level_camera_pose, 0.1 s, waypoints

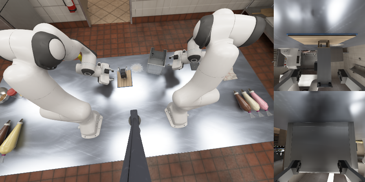R 311 780 636, -84 50 23, -26 0 -97, 76. L -220 795 493, 86 50 10, -11 0 99, 76. Camera 889, 0 92 39, 100 0 0
R578695409416550523474500403076 L445699373586550510489500599076

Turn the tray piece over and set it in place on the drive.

R578695409416550523474500404076 L445699373586551509490500599076
